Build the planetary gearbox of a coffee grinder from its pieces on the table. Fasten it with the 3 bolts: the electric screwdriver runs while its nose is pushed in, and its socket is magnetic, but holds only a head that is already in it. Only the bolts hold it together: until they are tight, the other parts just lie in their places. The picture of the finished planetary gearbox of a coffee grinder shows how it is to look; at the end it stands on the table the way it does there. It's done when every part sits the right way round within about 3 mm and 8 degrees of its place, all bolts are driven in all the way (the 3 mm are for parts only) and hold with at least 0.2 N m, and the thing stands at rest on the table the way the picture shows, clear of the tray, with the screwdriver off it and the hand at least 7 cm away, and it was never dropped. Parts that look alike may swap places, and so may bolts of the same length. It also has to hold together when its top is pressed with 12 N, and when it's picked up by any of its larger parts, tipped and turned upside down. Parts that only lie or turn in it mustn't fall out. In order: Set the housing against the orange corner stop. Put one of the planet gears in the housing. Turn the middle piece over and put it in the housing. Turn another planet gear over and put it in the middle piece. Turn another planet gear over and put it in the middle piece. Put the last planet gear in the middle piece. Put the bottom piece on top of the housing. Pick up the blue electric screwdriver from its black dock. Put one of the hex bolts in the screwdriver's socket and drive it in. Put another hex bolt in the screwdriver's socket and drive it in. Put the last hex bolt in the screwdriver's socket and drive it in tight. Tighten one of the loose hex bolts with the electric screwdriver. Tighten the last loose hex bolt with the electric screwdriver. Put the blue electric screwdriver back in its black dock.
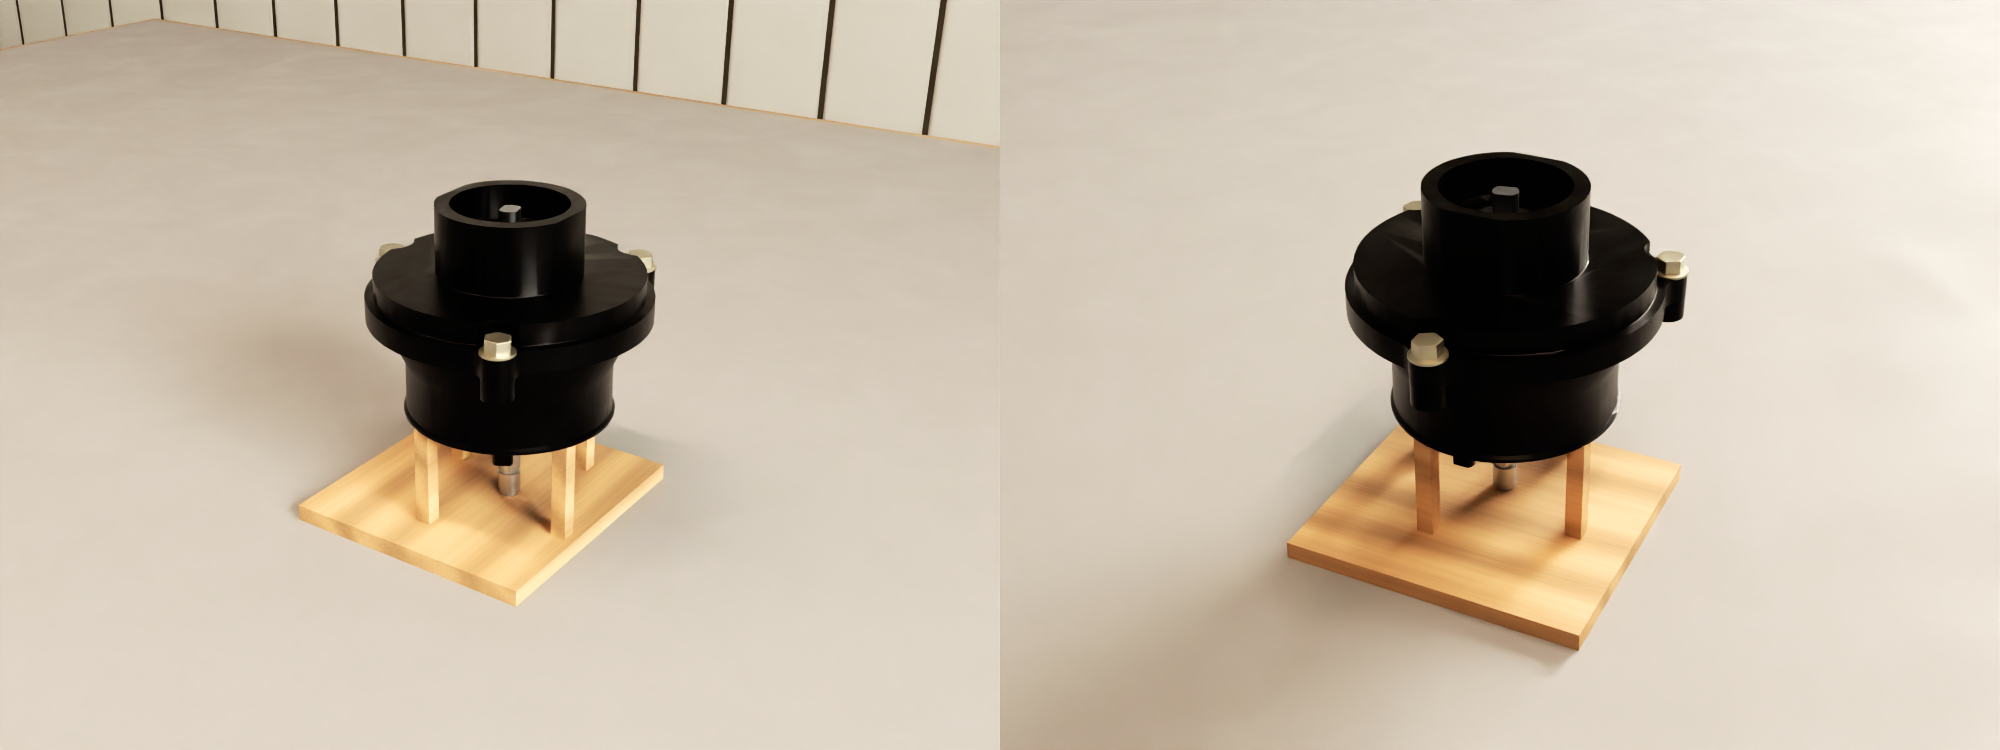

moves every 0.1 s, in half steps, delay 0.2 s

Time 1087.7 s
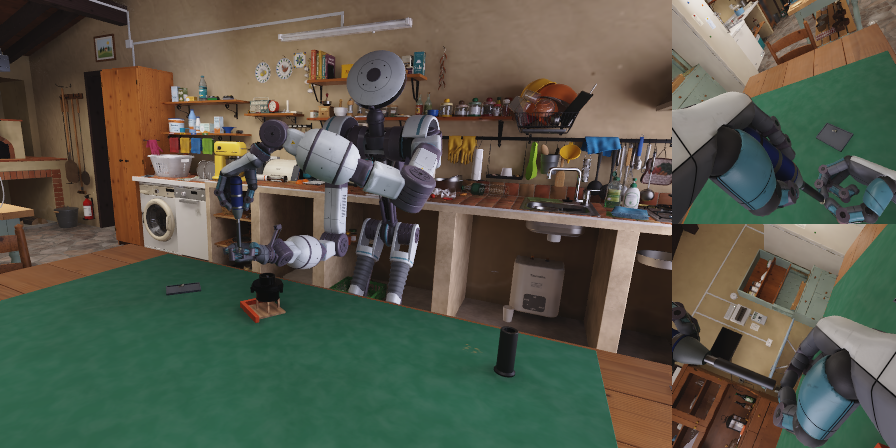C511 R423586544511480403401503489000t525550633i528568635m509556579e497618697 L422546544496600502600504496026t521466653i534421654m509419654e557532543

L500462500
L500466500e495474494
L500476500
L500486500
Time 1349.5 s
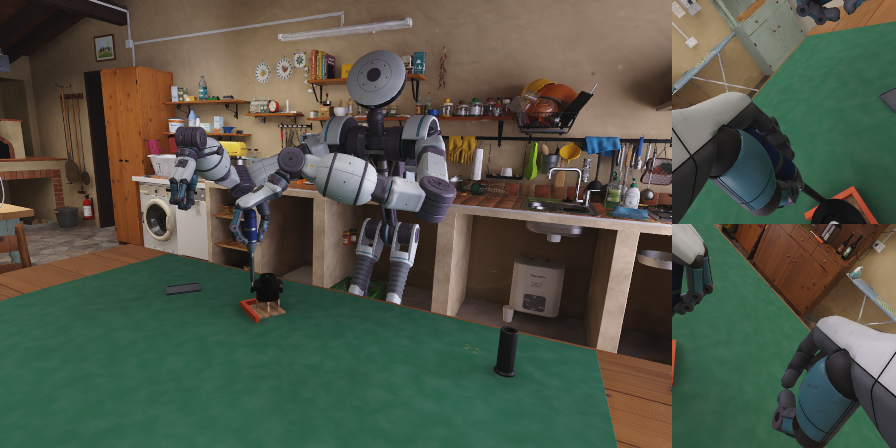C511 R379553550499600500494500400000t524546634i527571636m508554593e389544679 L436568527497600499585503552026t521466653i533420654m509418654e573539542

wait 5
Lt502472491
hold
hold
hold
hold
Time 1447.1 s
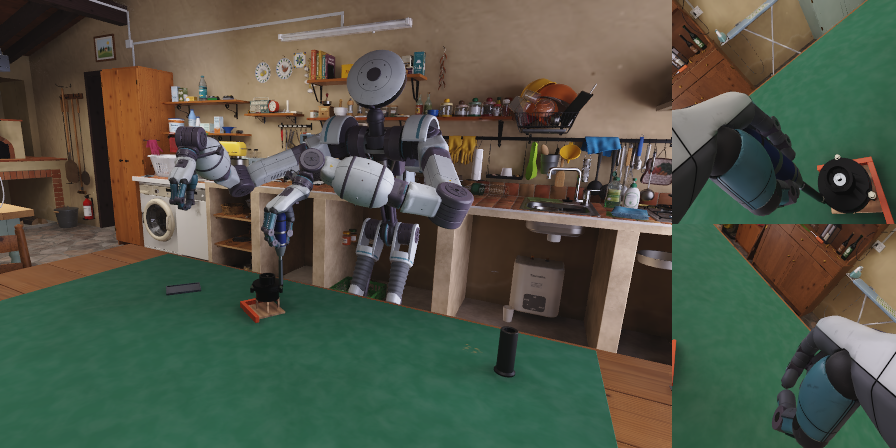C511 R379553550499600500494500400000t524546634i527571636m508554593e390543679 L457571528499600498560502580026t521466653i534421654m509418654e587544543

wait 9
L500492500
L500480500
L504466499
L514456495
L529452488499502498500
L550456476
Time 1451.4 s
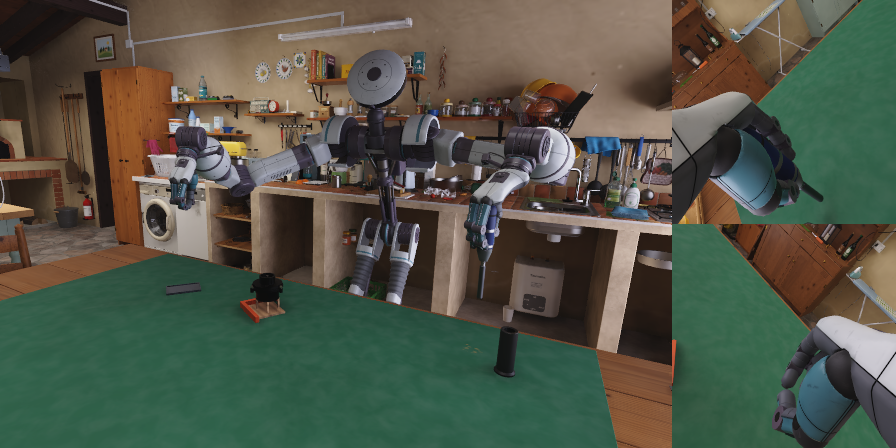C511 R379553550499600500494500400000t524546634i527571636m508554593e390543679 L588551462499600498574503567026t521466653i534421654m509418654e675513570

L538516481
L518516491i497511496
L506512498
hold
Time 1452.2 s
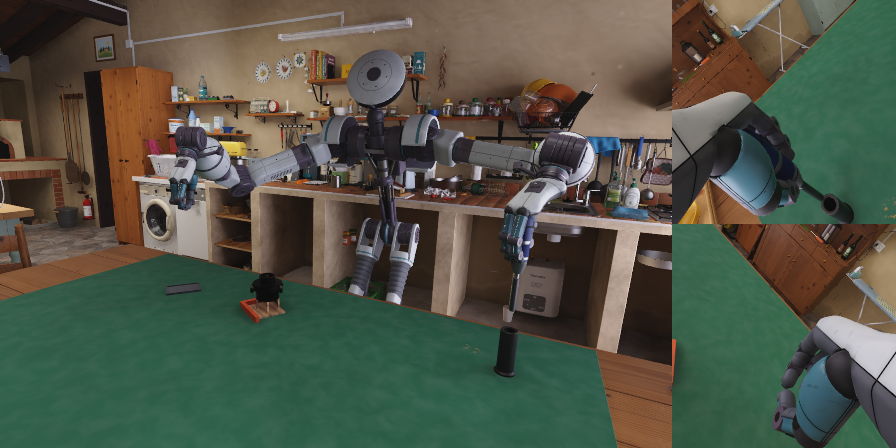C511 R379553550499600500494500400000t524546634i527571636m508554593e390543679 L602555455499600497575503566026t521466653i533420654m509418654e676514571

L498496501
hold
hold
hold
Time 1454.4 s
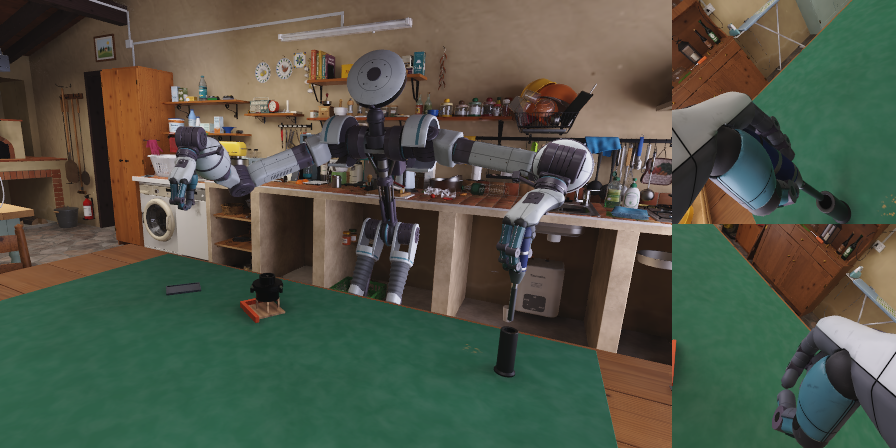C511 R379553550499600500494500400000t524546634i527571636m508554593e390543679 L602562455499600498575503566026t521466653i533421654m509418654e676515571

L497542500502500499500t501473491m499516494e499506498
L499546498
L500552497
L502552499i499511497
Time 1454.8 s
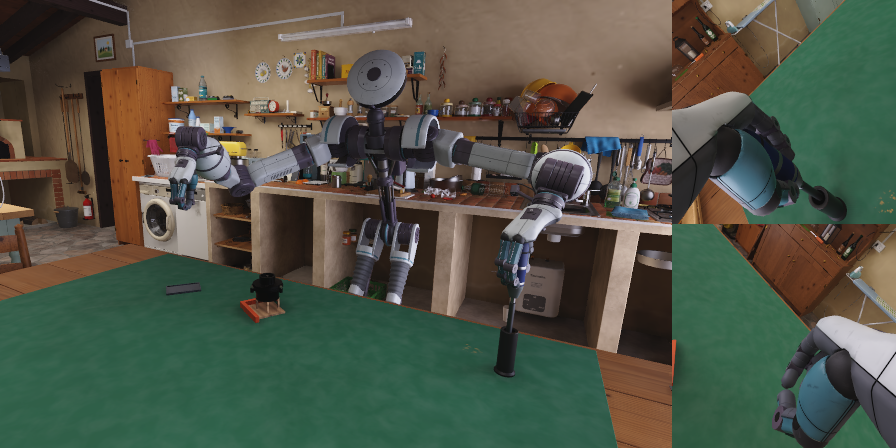C511 R379553550499600500494500400000t524546634i527571636m508554593e389544679 L602571455499600498575502566026t521466653i533421654m509418654e676517571

L502554503
L500546503
L498532501
L500520500
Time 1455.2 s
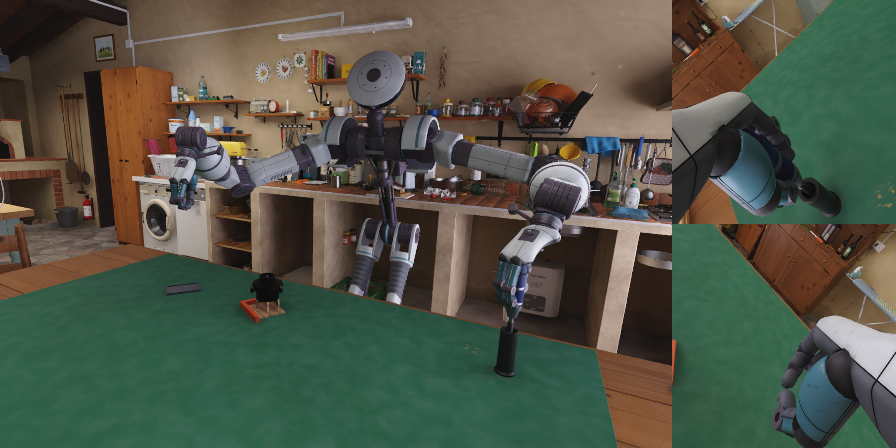C511 R379553550499600500494500400000t524546634i527571636m508554593e389544679 L602583455499600498575502566026t521466653i534421654m509418654e675520571

L500508500
hold
hold
hold
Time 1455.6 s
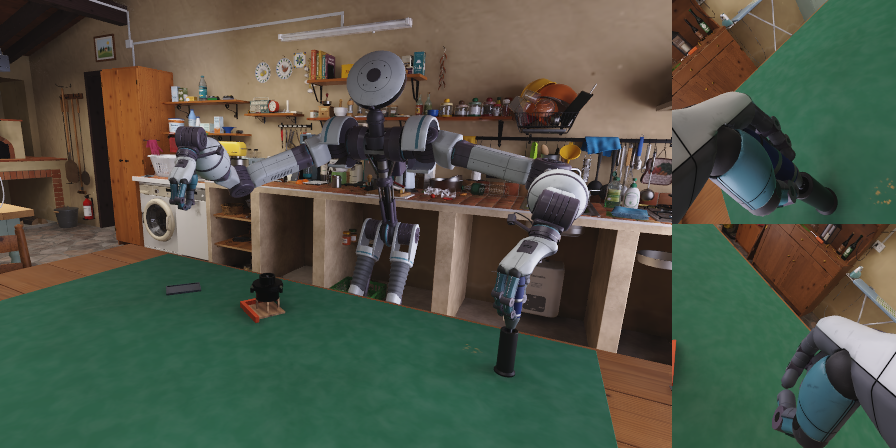C511 R379553550499600500494500400000t524546634i527571636m508554593e389544679 L602589455499600498575502566026t521466653i534421654m509418654e675522571

hold
hold
Lt502473491
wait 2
L501500502t503473491m500514495
L501504502
L498506501
L498506501t503473491
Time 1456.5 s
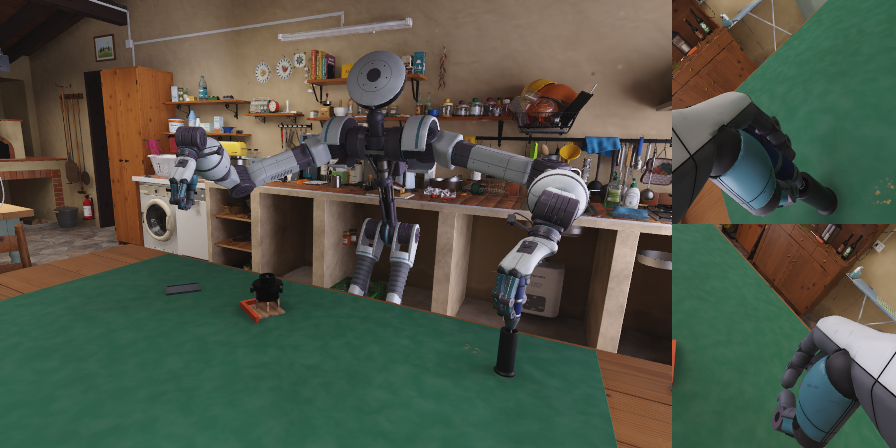C511 R379553550499600500494500400000t524546634i527571636m508554593e389544679 L602589455499600498575502566026t521466653i534421654m509418654e675522571

L500506500
L500506500
L500506500
L500506500
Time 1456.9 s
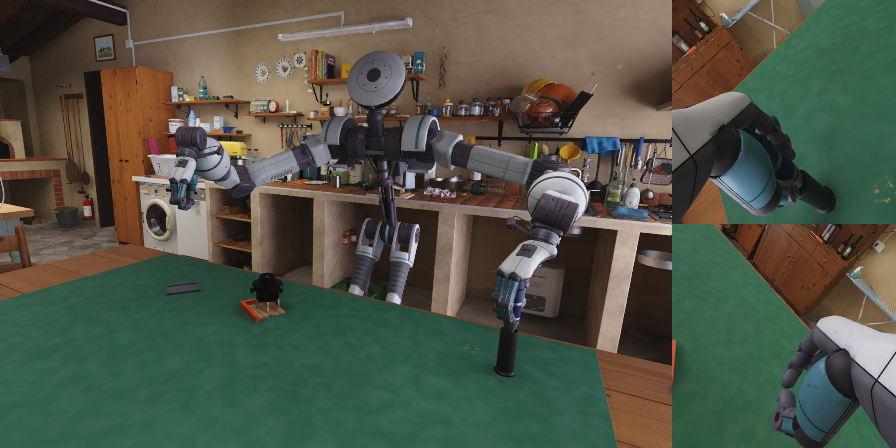C511 R379553550499600500494500400000t524546634i527571636m508554593e389544679 L602591455499600498575502566026t521465653i534421654m509417655e674523571

L500506500
L497508500
L497510500
L500498500
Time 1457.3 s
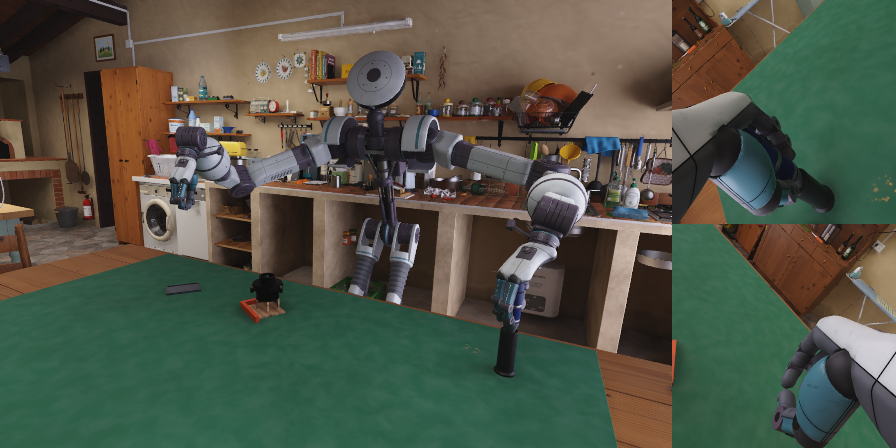C511 R379553550499600500494500400000t524546634i527571636m508554593e389544679 L602592455499600498575502566026t521465653i534421654m509417655e674524571

hold
hold
hold
hold
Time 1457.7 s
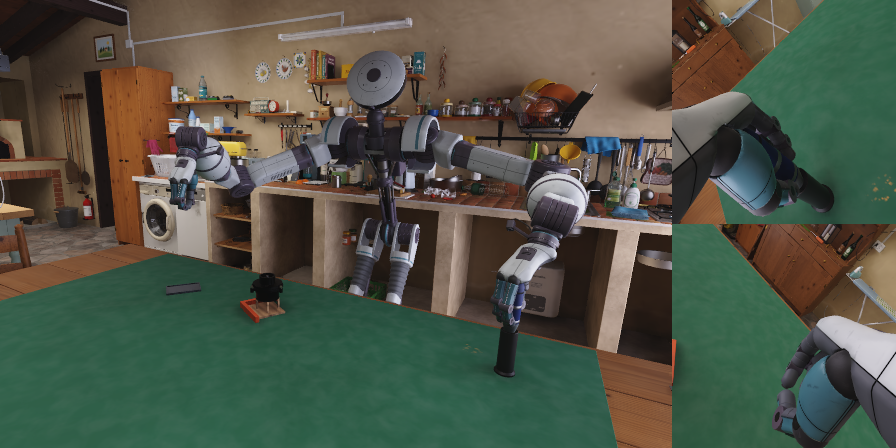C511 R379553550499600500494500400000t524546634i527571636m508554593e389544679 L602592455499600499575501566026t521466653i534421654m509417655e674524571

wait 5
L499500498t502481495i498508498m499510497
Lt500494499i499502499m500503499
Lt500501500i500499500m500499500
hold
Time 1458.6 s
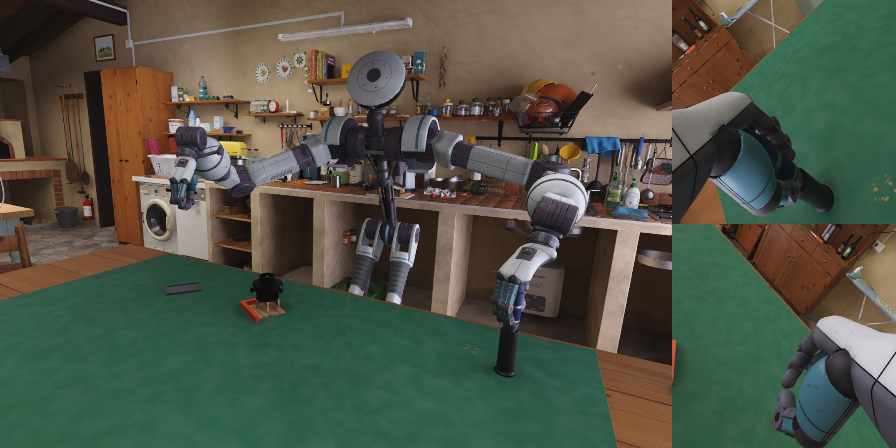C511 R379553550499600500494500400000t524546634i527571636m508554593e389544679 L602592455499600498575501566026t522466653i534420654m509417655e674524571

Li500499500m500499500
Lt500499500i500499500m500499500
Lt500501499i500496500m500496500
Lt500505499i500492500m500493500
Lt500509499i500489500m500491499
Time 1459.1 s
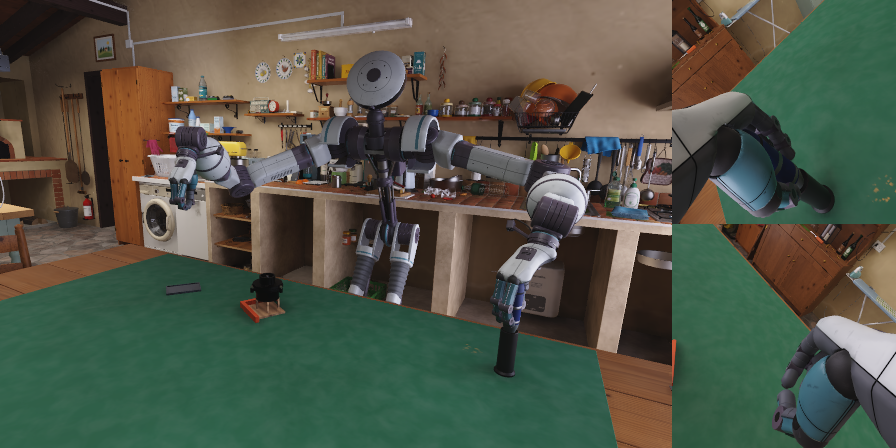C511 R379553550499600500494500400000t524546634i527571636m508554593e389544679 L602592455499600498575502566031t522469654i534419654m509416655e674524571

Lt500512500i500488501m500490500
Lt500508500i499491500
Lm500496500
hold
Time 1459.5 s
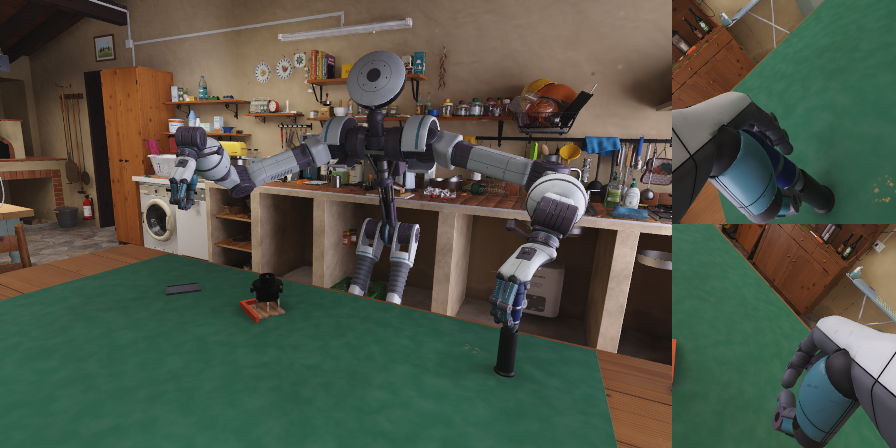C511 R379553550499600500494500400000t524546634i527571636m508554593e389544679 L602592455499600498575502566046t521475653i534410654m509408654e674524571

Li500499500
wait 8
L500498500
L500490500
L500478500
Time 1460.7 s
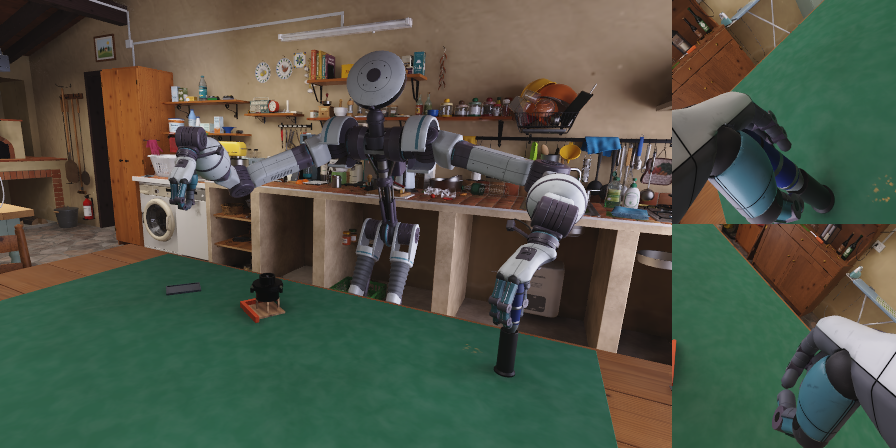C511 R379553550499600500494500400000t524546634i527571636m508554593e389544679 L602592455499600498575502566058t521482653i534403654m509403654e674524571

L500452500
L498428501
L498406501
L498400501
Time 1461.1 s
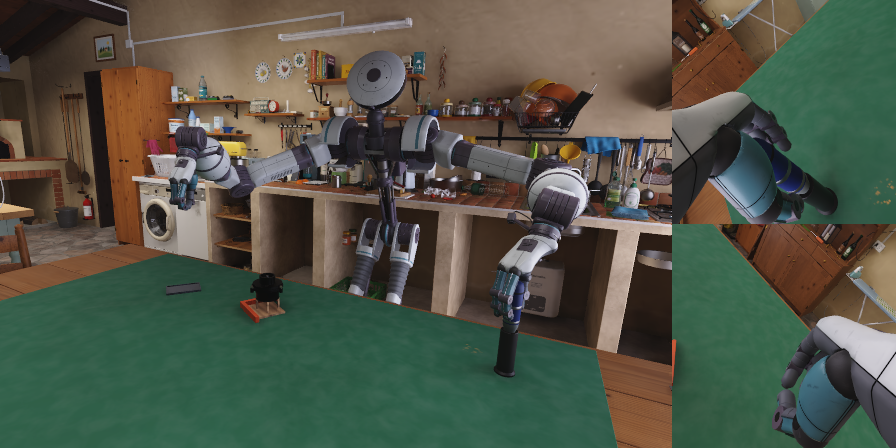C511 R379553550499600500494500400000t524546634i527571636m508554593e389544679 L602588455499600498575502566058t521482653i534403654m509403654e675522571

L500404500
L500422500
L500444500
L502464499
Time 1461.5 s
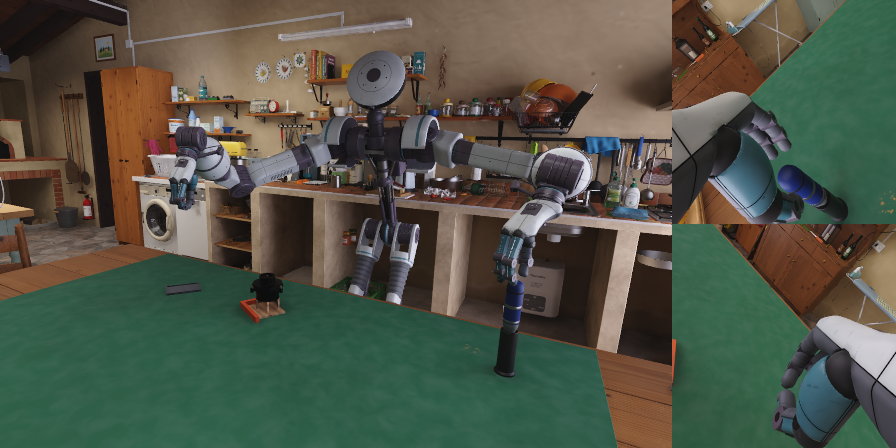C511 R379553550499600500494500400000t524546634i527571636m508554593e389544679 L602565455499600498575502566058t521482653i534403654m509403654e676517571

L500484500
hold
hold
hold
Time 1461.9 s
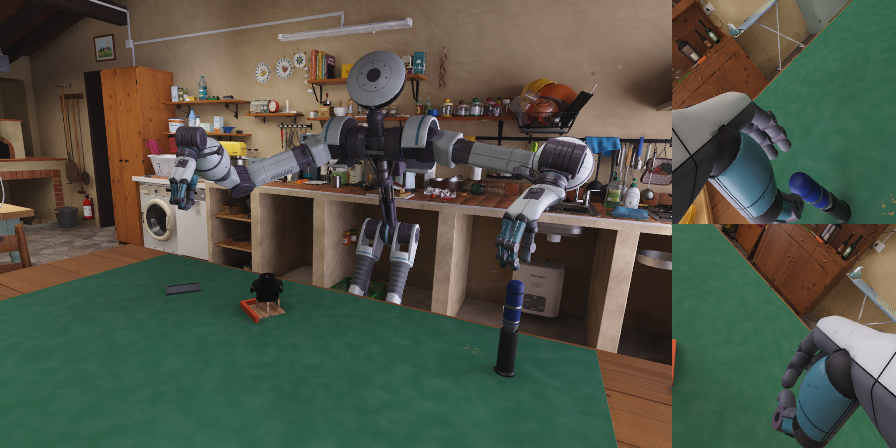C511 R379553550499600500494500400000t524546634i527571636m508554593e389544679 L602558455499600498575502566058t521482653i534403654m509403654e676516570

hold
hold
hold
hold
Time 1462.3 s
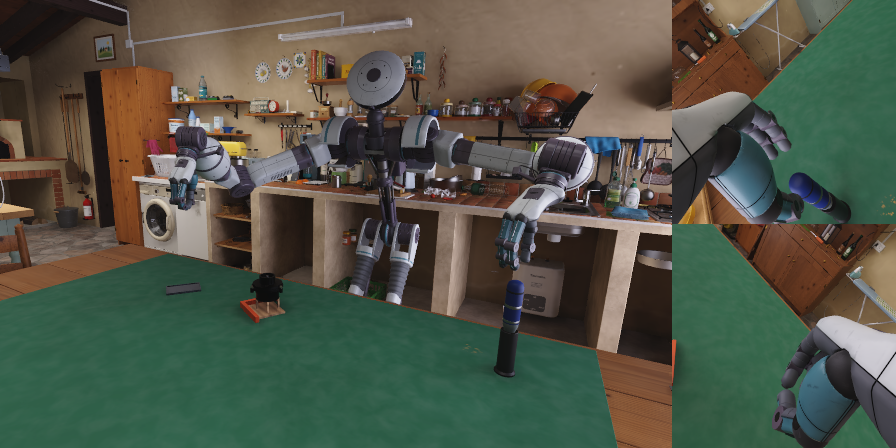C511 R379553550499600500494500400000t524546634i527571636m508554593e389544679 L602558455499600498575502566058t521482653i534403654m509403654e676516570

hold
hold
hold
hold
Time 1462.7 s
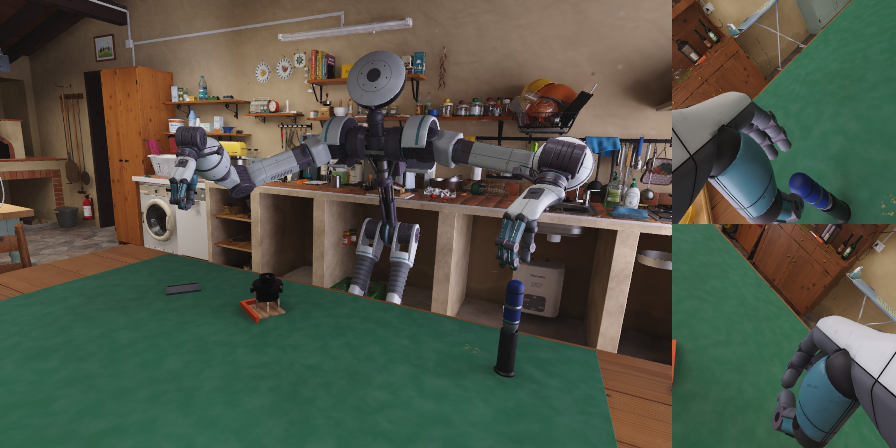C511 R379553550499600500494500400000t524546634i527571636m508554593e389544679 L602558455499600498575502566058t521482653i534403654m509403654e676516570

done
